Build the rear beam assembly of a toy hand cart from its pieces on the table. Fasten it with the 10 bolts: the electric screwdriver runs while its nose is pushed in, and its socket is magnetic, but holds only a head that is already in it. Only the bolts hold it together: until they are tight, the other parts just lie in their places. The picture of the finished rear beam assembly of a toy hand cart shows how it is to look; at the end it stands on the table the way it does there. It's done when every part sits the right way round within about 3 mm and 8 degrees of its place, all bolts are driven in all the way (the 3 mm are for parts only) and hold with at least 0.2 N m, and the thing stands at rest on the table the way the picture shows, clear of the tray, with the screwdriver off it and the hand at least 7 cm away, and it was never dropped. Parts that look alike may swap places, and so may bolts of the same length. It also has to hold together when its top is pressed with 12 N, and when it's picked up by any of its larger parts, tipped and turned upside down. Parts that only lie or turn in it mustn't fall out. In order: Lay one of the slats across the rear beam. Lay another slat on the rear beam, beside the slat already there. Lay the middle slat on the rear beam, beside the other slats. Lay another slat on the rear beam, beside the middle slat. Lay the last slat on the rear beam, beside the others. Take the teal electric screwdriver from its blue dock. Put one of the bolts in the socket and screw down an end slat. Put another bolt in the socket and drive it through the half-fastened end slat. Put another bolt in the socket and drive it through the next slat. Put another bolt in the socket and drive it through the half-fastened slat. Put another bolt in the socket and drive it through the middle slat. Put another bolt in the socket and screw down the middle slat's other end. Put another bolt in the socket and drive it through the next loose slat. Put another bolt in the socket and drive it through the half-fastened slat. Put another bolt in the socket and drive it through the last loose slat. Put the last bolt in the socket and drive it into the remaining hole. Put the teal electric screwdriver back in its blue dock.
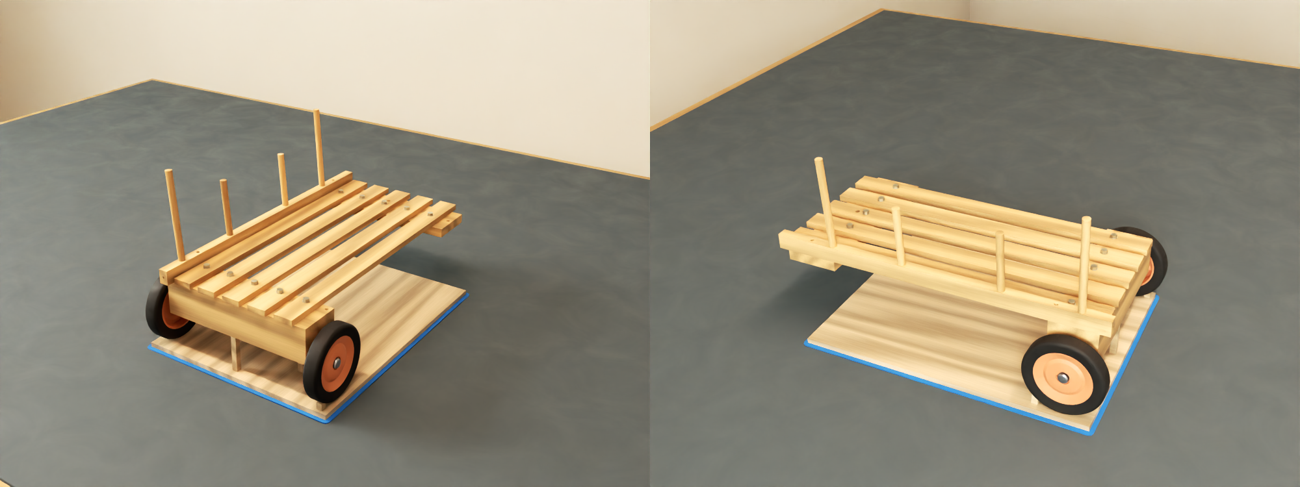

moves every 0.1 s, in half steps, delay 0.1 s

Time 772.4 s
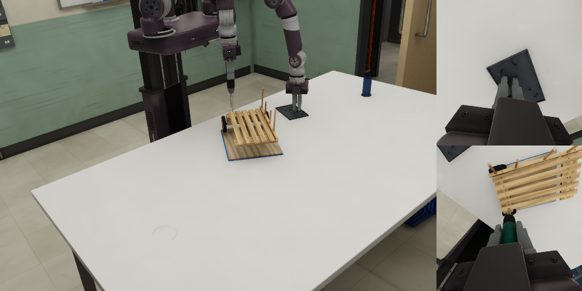C528 R503635649500600500503500400031e493509650 L576692685500600500405500531010e555569697

L498506501
L498508501
L496508501
L496506499
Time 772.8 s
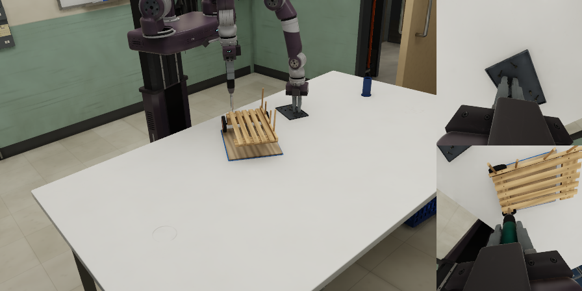C528 R503635649500600500503500400031e493509650 L576694685500600500405500531010e555571697

L498504500
L498498501
hold
hold
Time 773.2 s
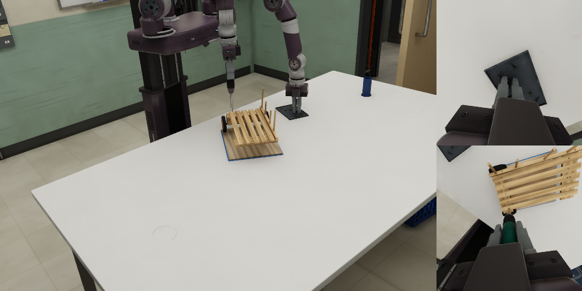C528 R502635649500600500503500400031e493509650 L575695685500600500405500531010e555572697

L498498500
hold
hold
hold
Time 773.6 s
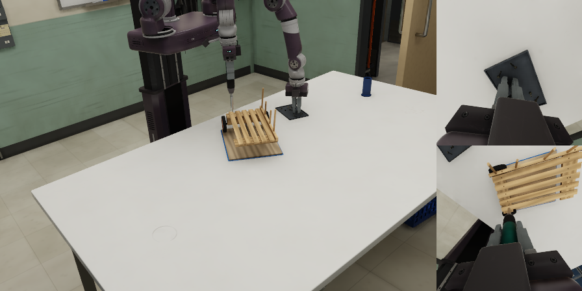C528 R503635649500600500503500400031e493509650 L576695685500600500405500531010e555571697

hold
hold
L498494500
L498490500
